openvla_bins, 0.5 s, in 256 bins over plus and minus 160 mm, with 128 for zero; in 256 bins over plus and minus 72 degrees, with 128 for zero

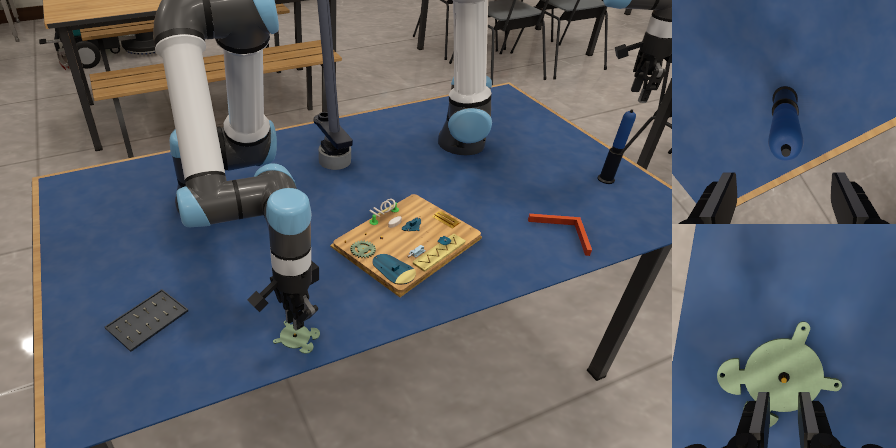R -85 189 1139, -1 78 63, -64 -49 59, 18. L 803 -354 1464, -1 78 63, 12 -62 77, 58. Camera 925, 1 -78 -63

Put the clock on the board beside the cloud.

128 148 143 128 129 129 53 128 128 128 128 128 128 173
